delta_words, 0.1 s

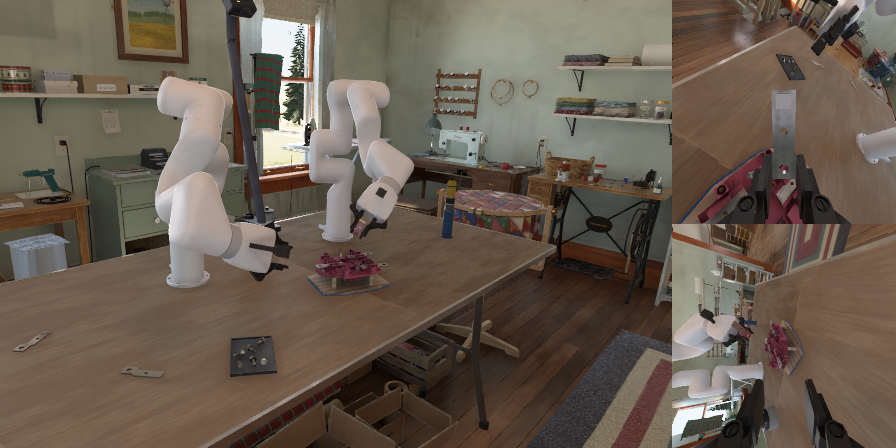R -119 389 1070, 62 42 66, -16 89 -42, 40. L 85 396 1345, -50 61 -61, -86 -45 25, 23. Camera 1345, 1 28 96, 100 -3 0

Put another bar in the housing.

R left 42 down 5 near 33 tipnear 9 ccw 2 tipleft 4 L right 18 down 11 away 26 tipaway 1 cw 10 tipright 21 close 14
